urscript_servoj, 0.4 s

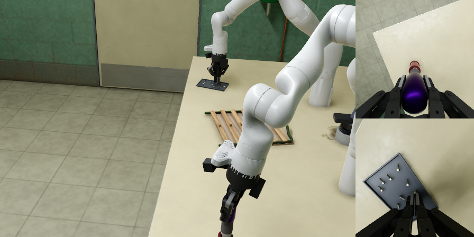R joints 6 50 36 94 -37 49 -4, 552 -462 33, 0 0 -100, -76 -65 0, 2. L joints -45 39 6 72 -16 65 75, 492 723 192, 18 -7 -98, -34 -94 0, 36. Camera 543 1535 884, 9 -87 -48, -99 -12 3
servoj([0.1116, 0.8741, 0.6311, 1.6401, -0.6515, 0.8468, -0.0749]) # right
rq_move(250) # right
servoj([-0.7824, 0.6869, 0.1042, 1.2628, -0.2791, 1.1411, 1.3175]) # left
rq_move(147) # left

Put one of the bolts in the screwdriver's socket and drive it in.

servoj([0.0780, 0.7737, 0.5911, 1.6691, -0.6188, 0.8804, 0.0522]) # right
rq_move(255) # right
servoj([-0.7778, 0.6324, 0.1113, 1.1098, -0.2591, 1.3386, 1.2652]) # left
rq_move(255) # left
